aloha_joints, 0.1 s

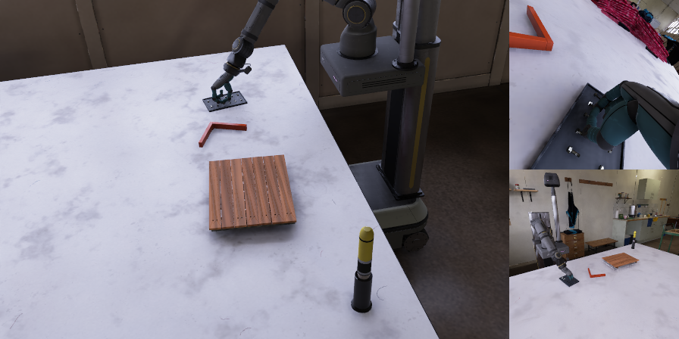R joints 30 56 29 96 52 0 -75, 577 16 765, -3 21 -98, 99 11 0, 0, tips 15 33 90, 16 43 91, 5 37 54. Torso joints 532. Base. Camera 712 1849 1802, -10 -80 -59, -98 17 -6
[0.529, 0.986, 0.513, 1.680, 0.916, 0.007, -1.302, 0.00, 0.015, 0.033, 0.090, 0.016, 0.043, 0.091, 0.005, 0.037, 0.054, 0.532, 0.000, 0.000, 0.000]

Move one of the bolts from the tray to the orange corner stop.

[0.466, 0.893, 0.436, 1.701, 0.946, 0.068, -1.247, 0.00, 0.015, 0.037, 0.088, 0.017, 0.039, 0.089, 0.005, 0.038, 0.054, 0.532, 0.000, 0.000, 0.000]
